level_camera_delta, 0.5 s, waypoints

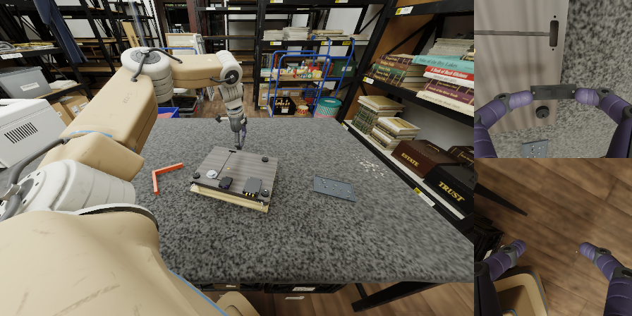R 662 385 -97, 30 95 13, 43 -2 -90, 65, tips 0 -41 146, 0 40 147. L 23 377 573, 19 97 17, 22 -21 95, 45, tips 0 32 130, 0 -30 130. Base. Head 45 39. Camera 1266, 0 63 78, 100 0 0

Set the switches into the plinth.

R500500500500500500501t500500500i500501500 L491504507511539510485t500497499i500504499 E499500
